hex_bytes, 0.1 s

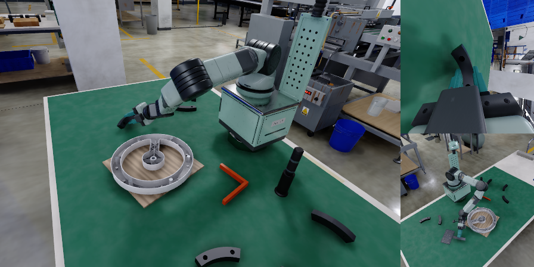R -302 568 888, -81 48 33, -45 -87 18, 27. Camera 616, 4 58 81, 100 -6 0

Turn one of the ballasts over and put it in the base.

7FA7D4810796811804FF6
